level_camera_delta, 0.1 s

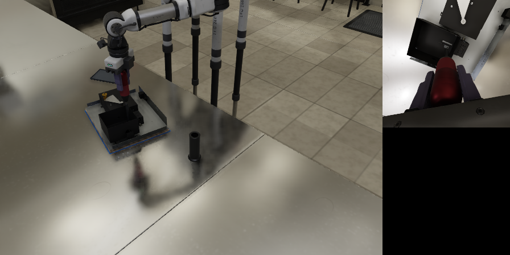R -246 636 1001, -1 100 1, 40 0 92, 35. Base. Camera 856, 0 64 77, 100 0 0

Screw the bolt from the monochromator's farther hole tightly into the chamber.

R500504500500500500490 B500500500
